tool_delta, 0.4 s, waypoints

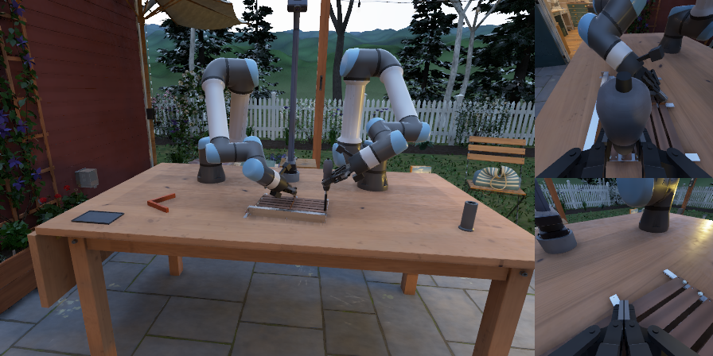R 114 424 1230, 60 52 61, 72 -1 -69, 0. L 235 327 1085, -79 58 20, 24 0 97, 29. Camera 470, 0 28 96, 100 -1 0

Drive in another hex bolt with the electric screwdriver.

R498499502500499500501 L516517510500487500471
